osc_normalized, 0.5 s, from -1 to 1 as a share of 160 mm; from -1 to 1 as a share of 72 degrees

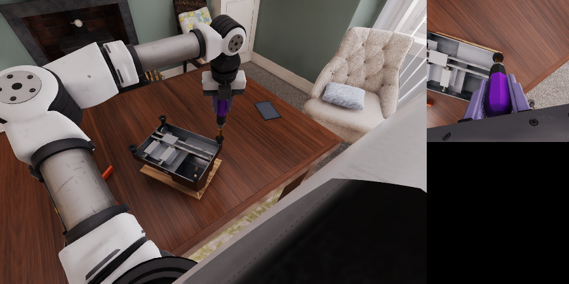R 619 -344 309, 12 -7 -99, -52 -86 0, 29. Base. Head -35 48. Camera 234 -45 694, 55 -38 -74, -57 -82 0

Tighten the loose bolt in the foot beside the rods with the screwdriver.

[0.098, -0.054, 0.007, 0.057, 0.094, 0.001, 0.69, 0.000, 0.000, 0.000, 0.000, 0.000]
